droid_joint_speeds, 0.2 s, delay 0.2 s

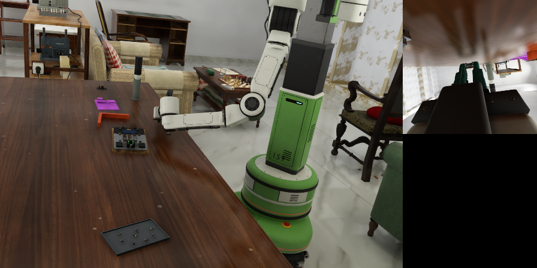R joints -18 30 89 73 -90 -67 -88, 529 -407 24, -58 -60 -55, 73 -69 -1, 16. Torso joints 486. Base. Camera 1862 640 629, -79 -49 -36, -56 82 13

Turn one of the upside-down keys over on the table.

[0.53, 0.54, 0.09, 0.46, 0.90, -0.17, -1.40, 1.00, 0.000, 0.000, 0.000, 0.00]
